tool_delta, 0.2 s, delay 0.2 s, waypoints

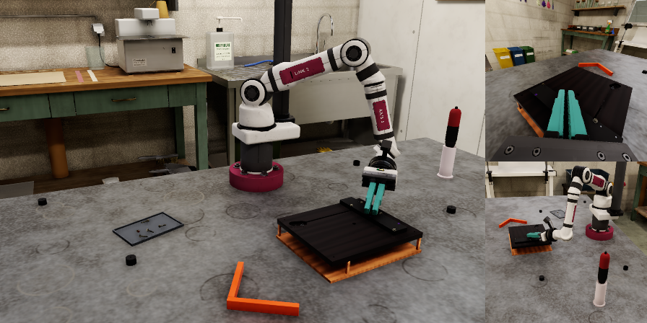R 302 459 942, -38 29 -87, -91 1 41, 6. Camera 537, 0 34 94, 100 0 0

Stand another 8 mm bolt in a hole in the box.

R499500500499501501494
